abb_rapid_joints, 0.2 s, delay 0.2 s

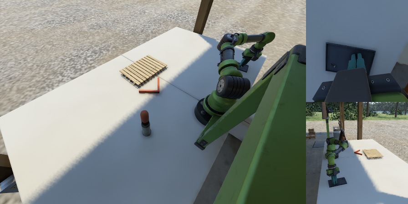R joints 58 83 -83 66 62 96 -91, 9 -588 778, 9 -18 -98, -89 -46 1, 6. Camera 29 445 1297, 40 -44 -80, -74 -67 0
MoveAbsJ [58.3,83.4,-82.8,65.9,62.3,96.5,-91.4], vmax, fine, tool0;
g_MoveTo 6.1;

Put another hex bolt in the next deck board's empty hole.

MoveAbsJ [53.0,79.3,-83.4,72.8,58.6,99.2,-100.1], vmax, fine, tool0;
g_MoveTo 0.0;
